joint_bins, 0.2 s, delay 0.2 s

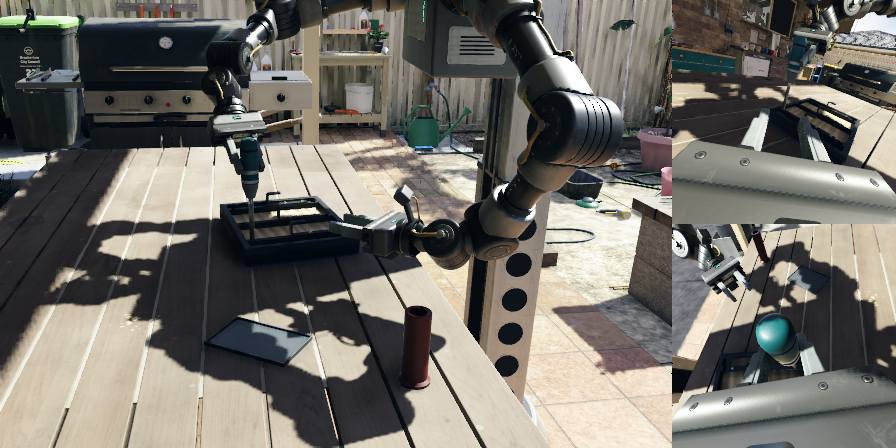R joints 79 -3 -109 64 -29 31 -124, 492 174 202, -31 70 -64, 92 40 -1, 36. L joints -22 60 -55 103 45 31 -140, 312 323 131, 81 -58 -2, -58 -81 1, 40. Torso joints 839. Base. Camera 407 1458 543, -7 -94 -34, -100 7 2

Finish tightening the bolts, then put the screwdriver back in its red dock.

129 122 122 116 128 142 121 61 128 128 128 128 128 128 128 94 128 128 128 128
